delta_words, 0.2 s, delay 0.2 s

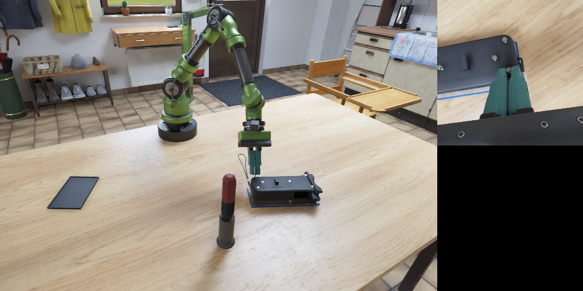R 127 502 688, 4 84 -54, -100 0 -8, 6. Camera 584, 2 52 86, 100 -3 0

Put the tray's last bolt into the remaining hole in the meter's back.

R down 7 close 6
